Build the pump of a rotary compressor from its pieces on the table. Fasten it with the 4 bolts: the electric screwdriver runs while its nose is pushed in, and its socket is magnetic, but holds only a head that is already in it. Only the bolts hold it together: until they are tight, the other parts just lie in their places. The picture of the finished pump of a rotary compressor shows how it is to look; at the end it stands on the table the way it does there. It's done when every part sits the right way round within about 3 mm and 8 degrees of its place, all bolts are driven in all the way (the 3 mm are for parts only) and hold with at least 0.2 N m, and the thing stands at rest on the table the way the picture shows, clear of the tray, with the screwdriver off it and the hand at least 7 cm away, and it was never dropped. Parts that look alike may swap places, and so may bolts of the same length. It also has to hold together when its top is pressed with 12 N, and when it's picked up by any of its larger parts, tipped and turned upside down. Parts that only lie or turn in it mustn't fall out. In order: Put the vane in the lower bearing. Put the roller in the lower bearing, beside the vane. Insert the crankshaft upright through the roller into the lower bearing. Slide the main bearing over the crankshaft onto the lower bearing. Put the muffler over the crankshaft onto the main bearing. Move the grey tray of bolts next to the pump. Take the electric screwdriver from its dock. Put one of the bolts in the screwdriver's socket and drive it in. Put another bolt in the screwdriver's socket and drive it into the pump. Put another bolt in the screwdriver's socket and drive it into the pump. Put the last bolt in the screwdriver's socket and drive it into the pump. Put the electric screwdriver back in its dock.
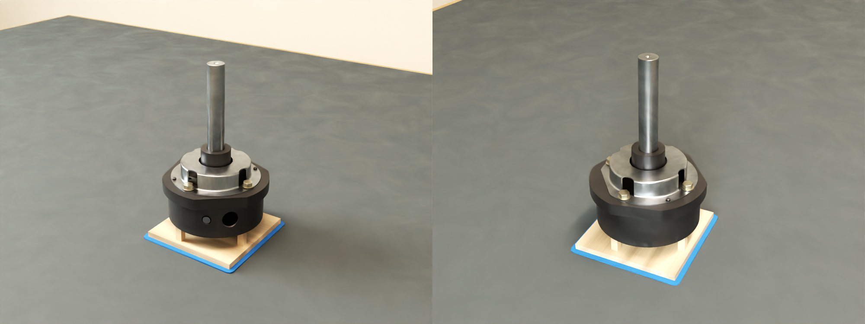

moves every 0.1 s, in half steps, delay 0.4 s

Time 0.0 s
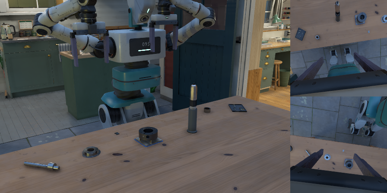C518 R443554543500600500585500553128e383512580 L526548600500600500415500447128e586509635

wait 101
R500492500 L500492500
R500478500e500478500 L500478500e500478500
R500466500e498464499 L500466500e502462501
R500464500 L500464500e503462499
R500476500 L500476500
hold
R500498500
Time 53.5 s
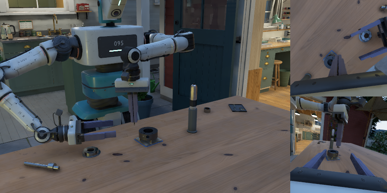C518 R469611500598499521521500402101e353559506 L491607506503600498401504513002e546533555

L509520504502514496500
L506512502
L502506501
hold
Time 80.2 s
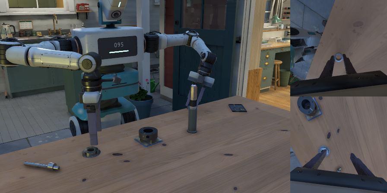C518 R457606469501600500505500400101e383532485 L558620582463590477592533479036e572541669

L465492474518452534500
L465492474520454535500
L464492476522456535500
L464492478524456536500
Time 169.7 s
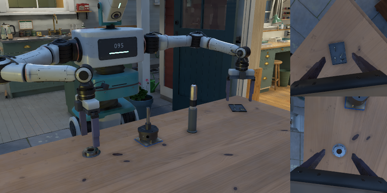C518 R446620492500600500554500416112e371548490 L631622612500600501599500490112e576542662

R502528496500532500500
R498534499500532500500
R498534499498528499500
R500530500498520499500
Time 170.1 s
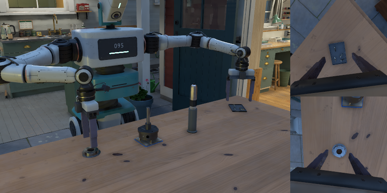C518 R446622492500600500546500411079e371549490 L631622612500600501599500490112e576542662

R500522500500510500500
R500514500500504500500
R500506500
R500502500
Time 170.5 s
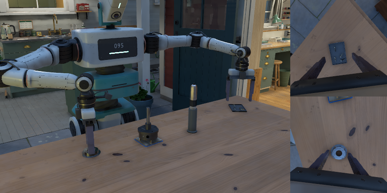C518 R446630492500600500523500403078e372552491 L631622612500600501599500490112e576542662

R500500500500500500460
R500500500500500500460
R500500500500500500460
hold
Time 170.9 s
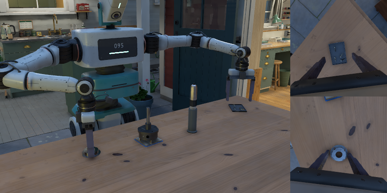C518 R446632492500600500522500402078e372553491 L631622612500600501599500490112e576542662

R500500500500500500460
R500500500500500500490
R500500500500500500490
R500500500500500500490
hold
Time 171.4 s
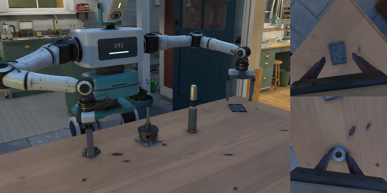C518 R446632492500600500522500402058e372553491 L631622612500600501599500490112e576542662

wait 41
R500496500
R500492500
R500484500
R504474502500504500500
R516464504500512500500
R527456509500522500500
R538450512500534500500
R548446516502544501500
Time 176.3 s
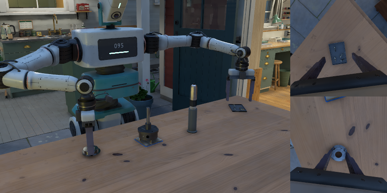C518 R446629492501600500521500402058e372552491 L631622612500600501599500490112e576542662

R558440518502552501500
R565438521500558500500e571478476
R565440521500560500500
R562444518500560500500
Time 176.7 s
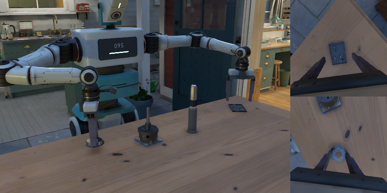C518 R452621493501600499505499400058e376551488 L631622612500600501599500490112e576542662

R558448518500560500500
R555448519500560500500
R553452523500560500500
R553456523501562498500
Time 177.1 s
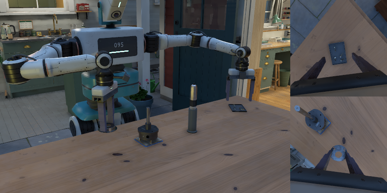C518 R467606498500600500458500409058e396546482 L631622612500600501599500490112e576541661

R555462524500562500500
R557468524500560500500
R558476527500560500500e559462510
R555484530500560500500e551452513
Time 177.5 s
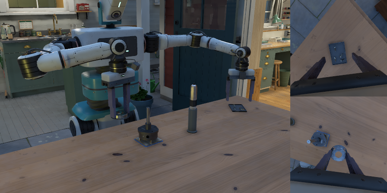C518 R477596502500600500425500433058e407542481 L631622612500600501599500490112e576541661

R552492531500558500500
R548504531500556500500
R540518528501546498500
R532532522499536497500
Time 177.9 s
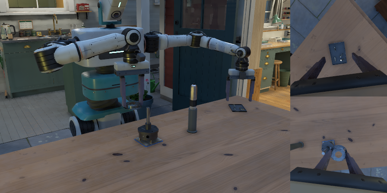C518 R491588508499600500402499480058e423533483 L631622612500600501599500490112e576542662

R521546513500524500500
R512556507500514500500
R505562504
R502564501
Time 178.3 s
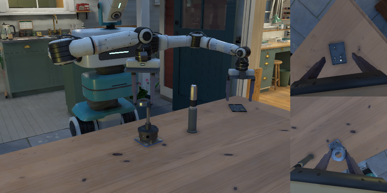C518 R501590515500600501402499518058e433533486 L631622612500600501599500490112e576542662

R501558498
R499548497
R500534500
R501522503
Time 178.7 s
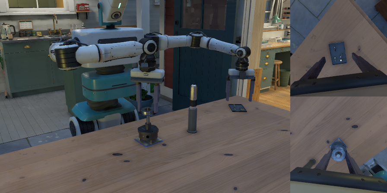C518 R503601516499600500404499527058e434537486 L631622612500600501599500490112e576542662

R502510501
hold
hold
hold
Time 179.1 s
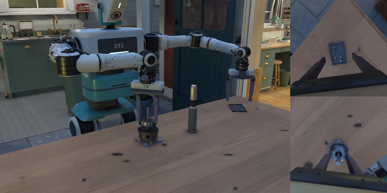C518 R503612516499600501404499527058e434543486 L631622612500600501599500490112e576542662

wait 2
R500500500
hold
R502502501
R502506501
R500508500
R500508500
R499508502
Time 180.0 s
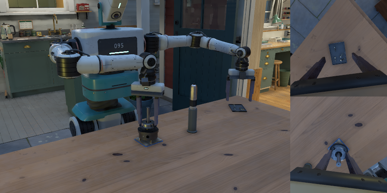C518 R504613516500600500404499527058e434544486 L631622612500600501599500490112e576542662

R499508502
R499512502
R500500500
hold
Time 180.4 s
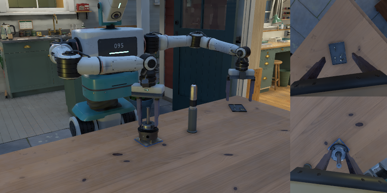C518 R504615516500600500404499527058e435544486 L631622612500600501599500490112e576542662

hold
hold
hold
hold
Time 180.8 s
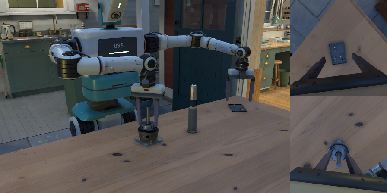C518 R504615516499600501404499527058e435545486 L631622612500600501599500490112e576542662

R499498502
R499496502
R500494500
R500492500
R498492499
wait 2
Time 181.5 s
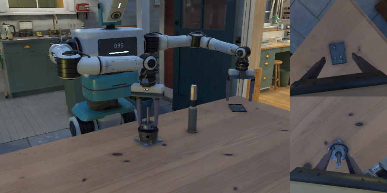C518 R504615516500600500404500527058e435544486 L631622612500600501599500490112e576542662

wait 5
R502500501497498501500
R502502501496498500500
R500504500495500502500
R500508500
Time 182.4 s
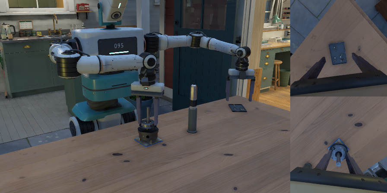C518 R503613516500600500404499527058e434544486 L631622612500600501599500490112e576542662

R500510500
R500510500
R500510500
R500510500
